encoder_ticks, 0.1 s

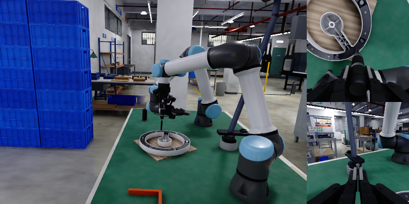R joints 6 21 116 47 54 0, 255 -122 175, -87 50 0, 50 87 0, 2. L joints 46 22 82 104 91 -84, 413 -128 224, 1 0 -100, 77 -64 1, 29. Camera 462 1150 542, 1 -97 -23, -100 -2 3
2119,2287,3364,2580,2662,2052,2,2566,2295,2984,3235,3078,1091,29

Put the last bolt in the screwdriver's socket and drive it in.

2118,2287,3364,2580,2662,2052,0,2563,2297,2980,3228,3072,1088,0
